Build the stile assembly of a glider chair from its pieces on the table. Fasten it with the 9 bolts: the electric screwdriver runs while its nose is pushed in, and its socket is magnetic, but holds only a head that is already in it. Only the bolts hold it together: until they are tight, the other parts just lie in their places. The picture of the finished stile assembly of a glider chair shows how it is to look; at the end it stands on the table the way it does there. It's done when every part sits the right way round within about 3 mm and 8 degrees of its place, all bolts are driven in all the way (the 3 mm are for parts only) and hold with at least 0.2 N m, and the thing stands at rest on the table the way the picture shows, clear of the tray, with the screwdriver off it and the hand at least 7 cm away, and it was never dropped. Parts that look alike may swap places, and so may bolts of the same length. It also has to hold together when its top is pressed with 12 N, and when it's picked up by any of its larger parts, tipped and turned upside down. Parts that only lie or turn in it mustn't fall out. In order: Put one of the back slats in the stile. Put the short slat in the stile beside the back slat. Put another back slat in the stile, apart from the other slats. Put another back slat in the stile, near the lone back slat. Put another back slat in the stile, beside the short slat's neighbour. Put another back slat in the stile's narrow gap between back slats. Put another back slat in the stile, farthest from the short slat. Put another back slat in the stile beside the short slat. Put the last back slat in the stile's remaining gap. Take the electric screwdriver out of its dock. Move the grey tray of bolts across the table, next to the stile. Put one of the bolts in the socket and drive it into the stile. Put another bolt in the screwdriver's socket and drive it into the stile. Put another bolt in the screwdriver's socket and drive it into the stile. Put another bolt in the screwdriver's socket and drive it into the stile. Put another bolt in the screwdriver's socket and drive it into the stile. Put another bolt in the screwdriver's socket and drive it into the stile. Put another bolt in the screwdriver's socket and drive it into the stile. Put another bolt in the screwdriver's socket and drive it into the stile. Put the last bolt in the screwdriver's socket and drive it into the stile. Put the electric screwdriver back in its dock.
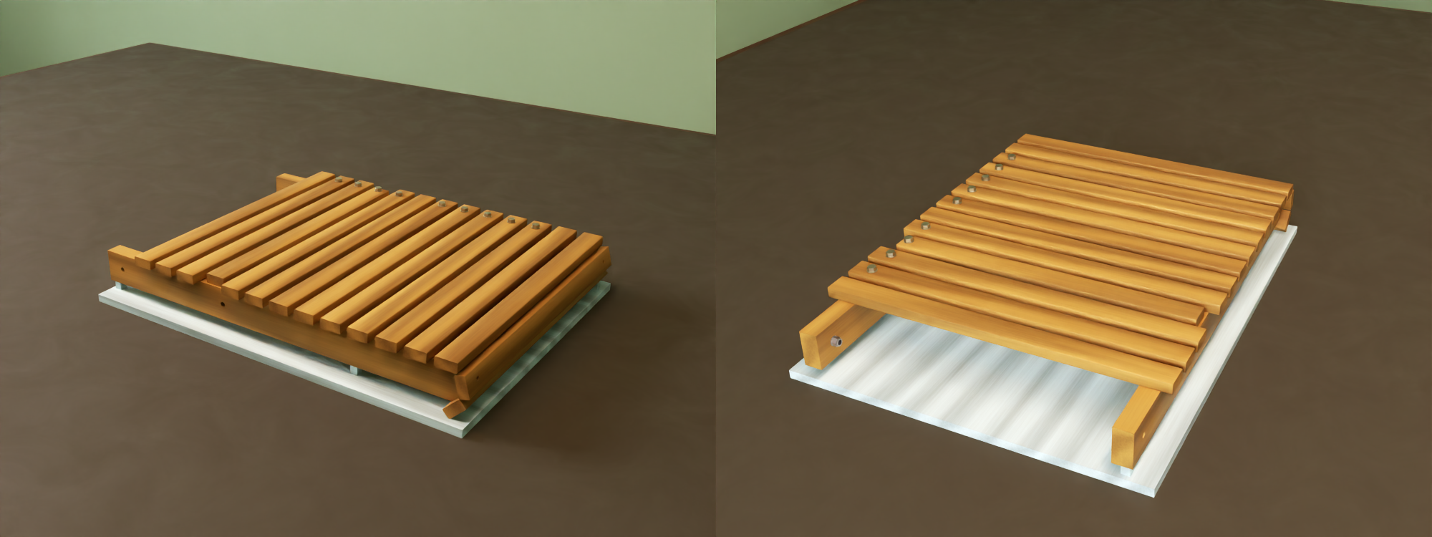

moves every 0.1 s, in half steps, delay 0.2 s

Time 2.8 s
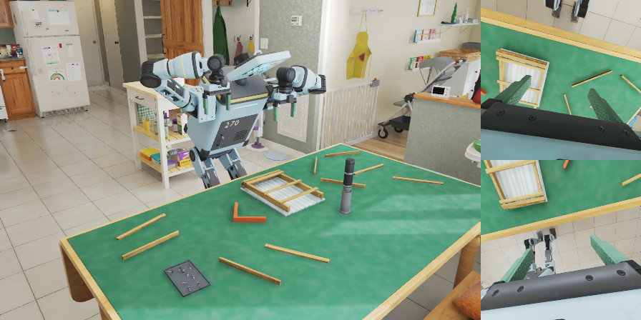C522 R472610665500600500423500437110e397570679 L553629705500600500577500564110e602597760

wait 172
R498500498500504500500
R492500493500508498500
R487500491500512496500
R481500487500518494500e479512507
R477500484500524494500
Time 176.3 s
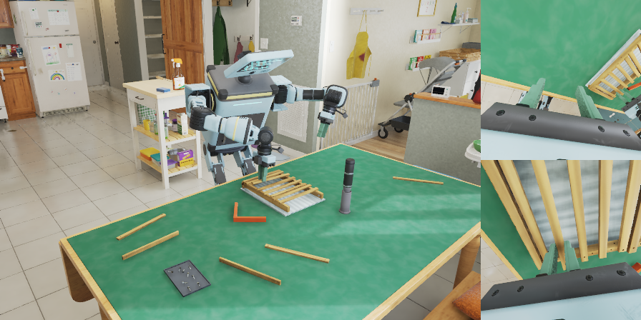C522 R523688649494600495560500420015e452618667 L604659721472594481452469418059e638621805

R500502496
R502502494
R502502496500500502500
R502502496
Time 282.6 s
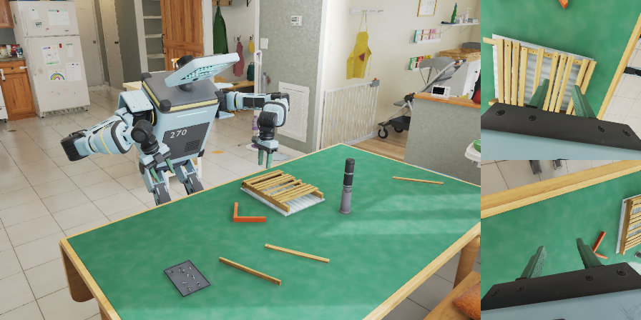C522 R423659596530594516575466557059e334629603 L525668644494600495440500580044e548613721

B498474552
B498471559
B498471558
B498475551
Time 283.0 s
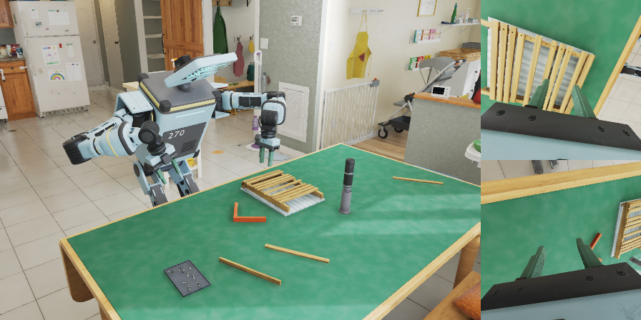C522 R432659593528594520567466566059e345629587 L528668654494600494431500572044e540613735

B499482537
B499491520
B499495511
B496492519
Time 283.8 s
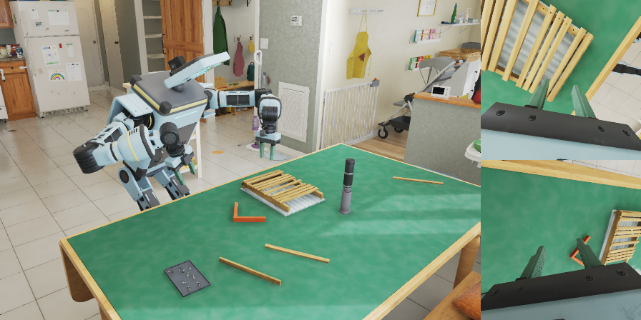C522 R447659592523594525553466578059e360629571 L529668670495600493418500557044e526613750

B492475552
B494483537
B497492517
hold
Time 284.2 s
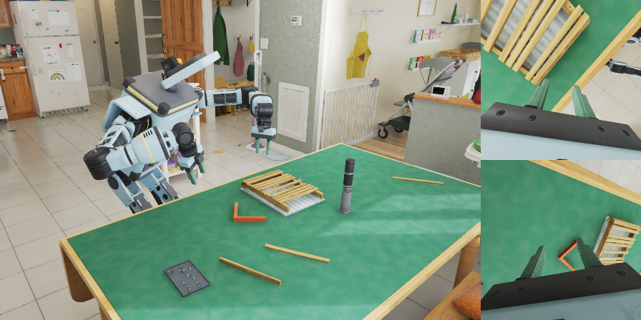C522 R457659594519594528539466586059e376629559 L525668685497600493410500543044e509613764

hold
hold
hold
hold
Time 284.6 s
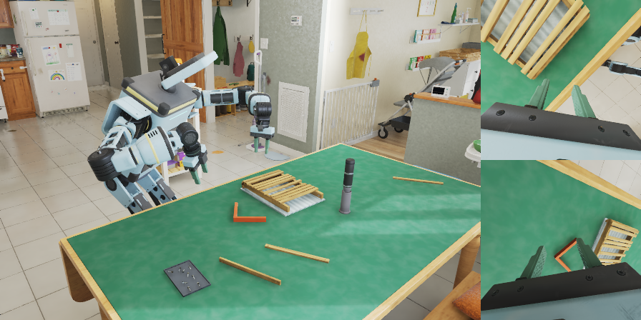C522 R460659595518594529537466587059e378629557 L524668688497600493408500540044e506613766

hold
hold
hold
hold
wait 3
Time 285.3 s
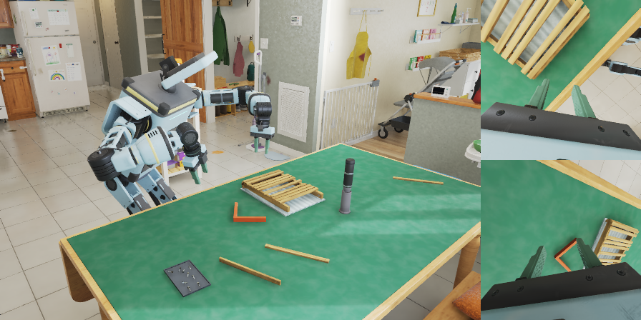C522 R459659595518594529537466587059e378629557 L524668688497600493408500540044e506613766

R500500500500500500505
R504502494498498500500
R511504485494496500500
R524510470486492499500
R537516455480486499507
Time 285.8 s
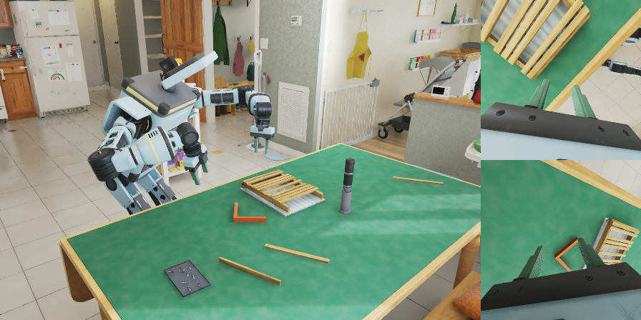C522 R460660593518595527535468588064e380630557 L524668688497600493408500540044e506613766

R547522439474482498500
R553524428470480498506
R556524424468478500500
R556524420468478502506
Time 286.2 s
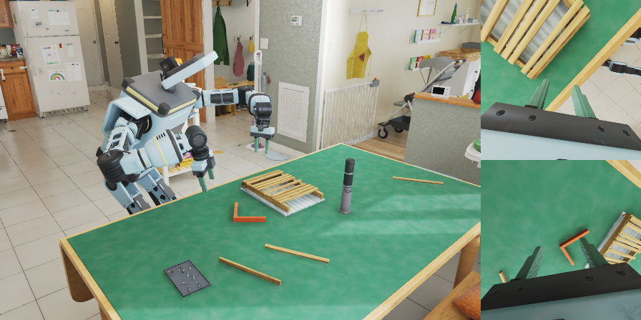C522 R470664581517598512523484596077e388632559 L524668688497600493408500540044e506613766

R558522422468478502500
R560520422468478502505
R560522422468478504500
R558524422468478506506
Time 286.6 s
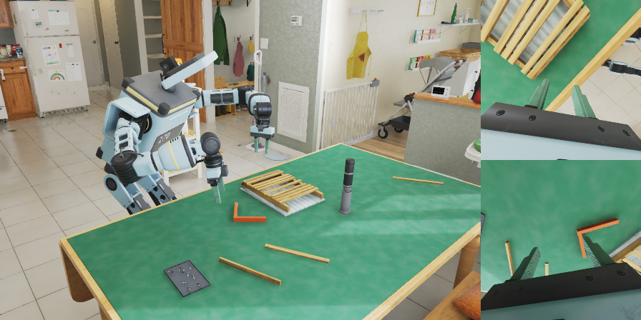C522 R481668567515599495509504600088e397633560 L524668688497600493408500540044e506613766

R558522420467478508500
R556520420467478508504
R551518428471480508500
R545516437473484508500
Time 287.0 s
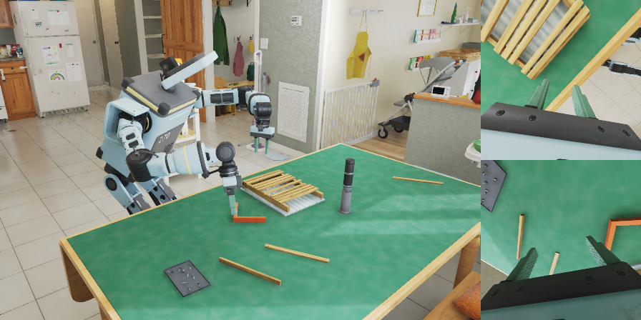C522 R493673550512596475492526596098e409633564 L524668688497600493408500540044e506613766

R535514454479488507500
R524510472488492503500
R511506485494496502500
R504500494496498500505
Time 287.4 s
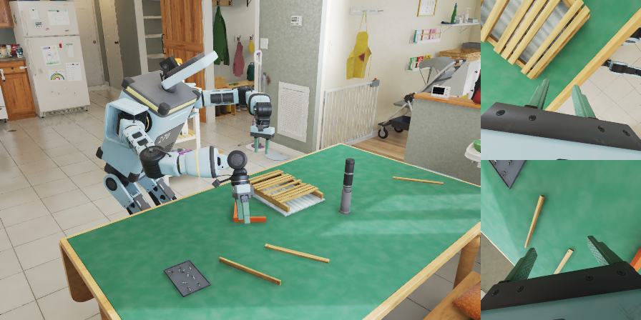C522 R502677538510591460479541589098e421632570 L524668688497600493408500540044e506613766

hold
R500500500500500498497
hold
R500500500500500500500
